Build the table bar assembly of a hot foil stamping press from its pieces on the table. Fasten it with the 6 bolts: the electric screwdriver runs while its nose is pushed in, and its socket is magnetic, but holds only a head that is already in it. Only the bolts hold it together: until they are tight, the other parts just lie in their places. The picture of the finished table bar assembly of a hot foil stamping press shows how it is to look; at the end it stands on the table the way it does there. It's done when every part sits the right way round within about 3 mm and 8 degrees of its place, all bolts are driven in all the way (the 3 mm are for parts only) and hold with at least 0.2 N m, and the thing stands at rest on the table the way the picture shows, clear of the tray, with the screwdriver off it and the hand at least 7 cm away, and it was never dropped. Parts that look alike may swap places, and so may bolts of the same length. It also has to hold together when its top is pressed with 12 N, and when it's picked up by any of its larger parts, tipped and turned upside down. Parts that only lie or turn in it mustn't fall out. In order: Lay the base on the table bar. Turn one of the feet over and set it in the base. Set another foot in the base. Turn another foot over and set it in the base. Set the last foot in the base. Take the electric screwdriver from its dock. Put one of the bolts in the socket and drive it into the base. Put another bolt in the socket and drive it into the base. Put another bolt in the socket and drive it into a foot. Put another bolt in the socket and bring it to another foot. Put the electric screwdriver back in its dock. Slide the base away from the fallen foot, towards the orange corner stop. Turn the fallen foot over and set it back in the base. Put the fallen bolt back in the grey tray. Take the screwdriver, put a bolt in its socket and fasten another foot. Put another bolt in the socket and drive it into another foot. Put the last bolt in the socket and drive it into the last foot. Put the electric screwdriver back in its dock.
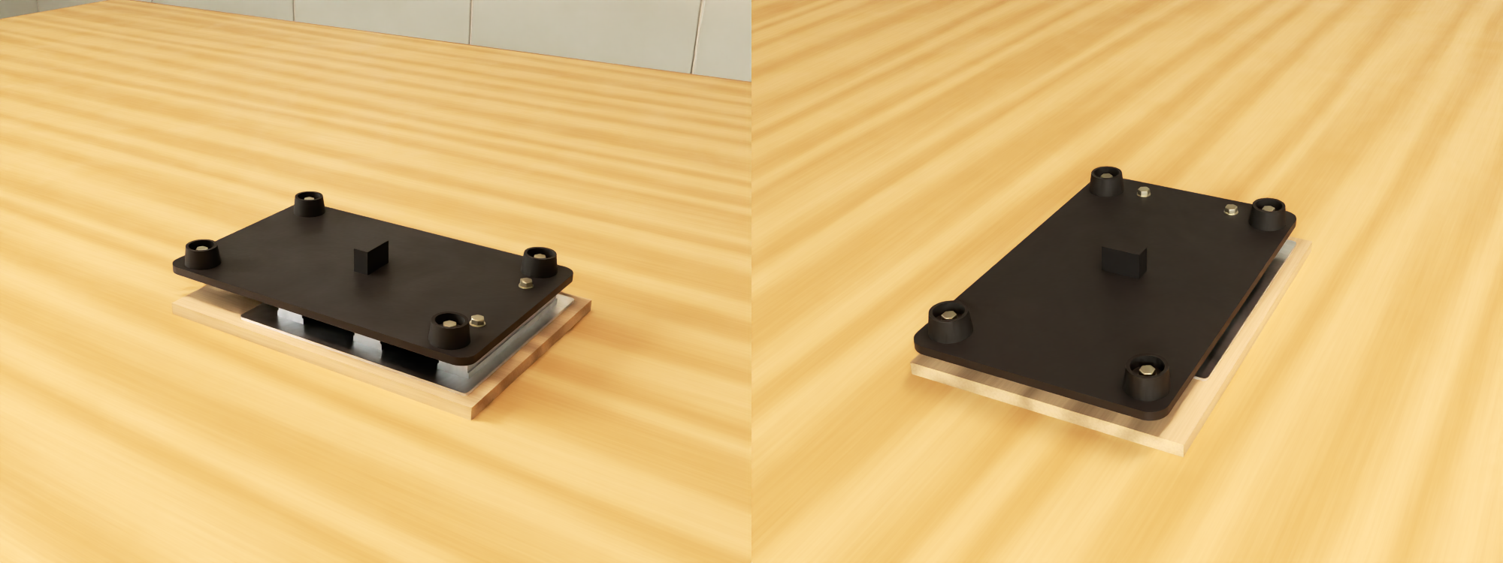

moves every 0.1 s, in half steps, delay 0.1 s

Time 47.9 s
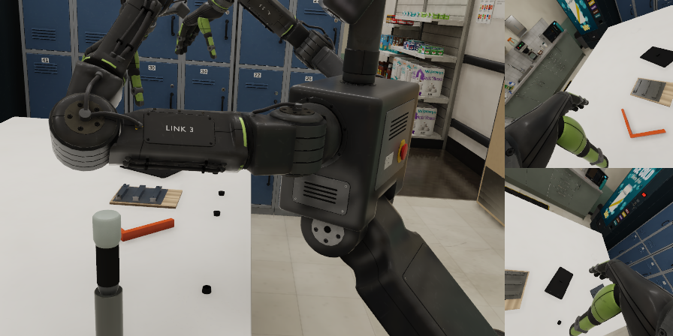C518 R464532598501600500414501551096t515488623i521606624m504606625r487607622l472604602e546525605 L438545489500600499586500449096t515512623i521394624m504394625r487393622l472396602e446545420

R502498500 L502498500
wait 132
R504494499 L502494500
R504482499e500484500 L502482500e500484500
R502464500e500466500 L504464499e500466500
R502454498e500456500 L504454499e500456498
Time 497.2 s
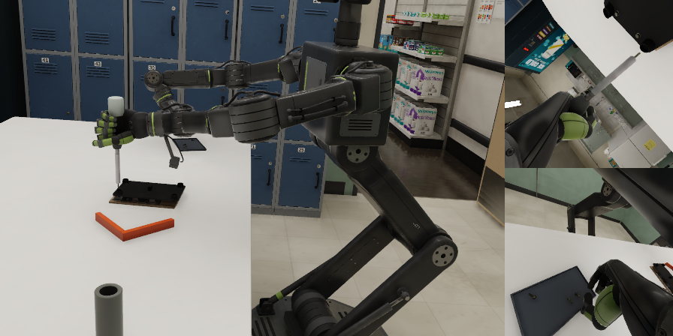C518 R447615677510599512579500439000t517536606i519558608m506544574r490540566l478539559e492559693 L411580535427505432567487427000t535434601i520462568m506463568r491468564l479470563e507552492

R504496499
Lt499497498
hold
Lm500494489
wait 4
Lt499497499
hold
Lm499494488
hold
hold
Ll498489487
L502500500
L502504500
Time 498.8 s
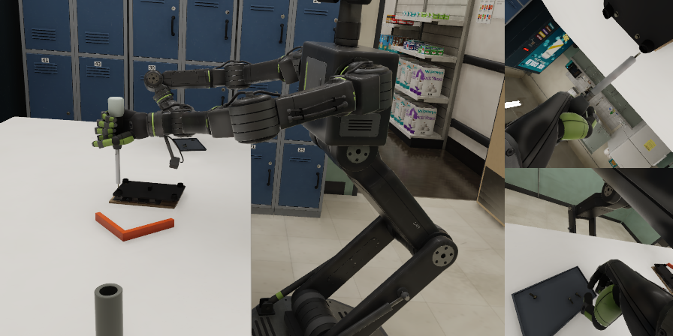C518 R447615677511599513579500439000t517536606i519558608m506544574r490540566l478539559e492560693 L411580535427505432567487427000t535435602i520462568m505463568r491468564l478470563e507552492

L502508500t499496497i501493487m500494489l499489487
L504506499
L504504499
L504502499
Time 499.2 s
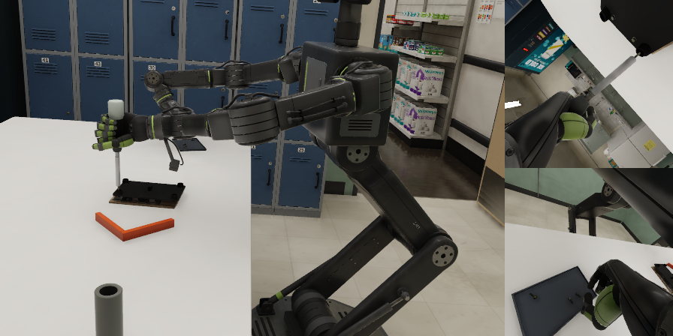C518 R447615677511599513579500439000t517536606i519558608m506544574r490540566l478539559e492560693 L411582535427505432567487427000t535435602i520462568m505463568r491468564l478470563e507553492

L502502500m501494488
L502502500
Ll500489486
L504500499
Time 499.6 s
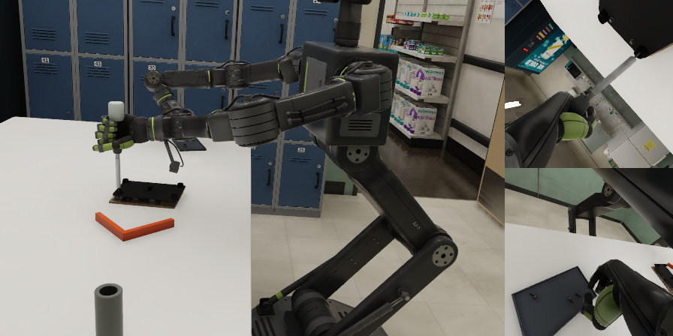C518 R447615677511599513579500439000t517536606i519558608m506544574r490540566l478539559e492560693 L411583535427505432567487427000t535435602i520462568m506463568r491468564l478470563e507554492

hold
hold
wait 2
Lm500494489
Lt498497498
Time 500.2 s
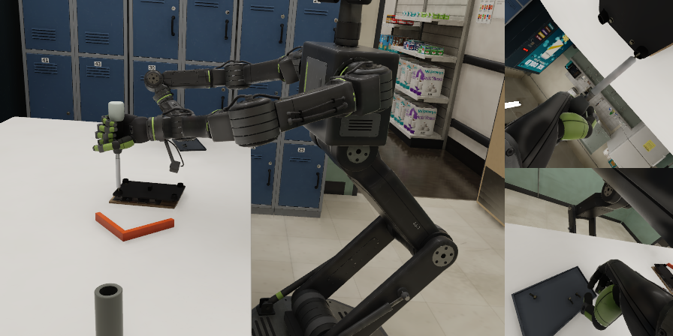C518 R447615677511599513579500439000t517536606i519558608m506544574r490540566l478539559e492560693 L411583535427506432567487427000t535435602i520462568m506463568r491468564l479470562e507554492

hold
L502498500
L500496500
hold
L502496498l499489486
L504494497
L506494497
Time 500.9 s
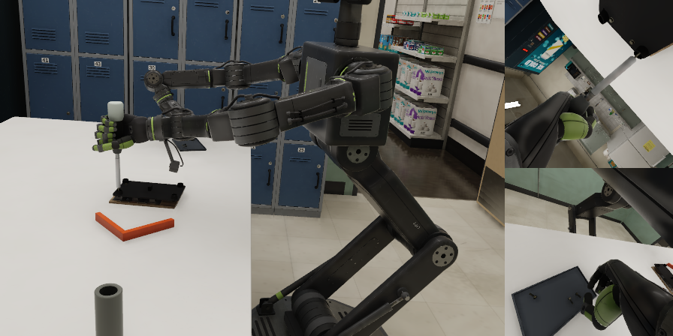C518 R447615677511599513579500439000t517536606i519558608m506544574r490540566l478539559e492560693 L411583535427506432567486427000t534435602i520462568m506463568r491468564l479470562e507554492

L506494497
L506496499
L504496501t499497498
L500498502
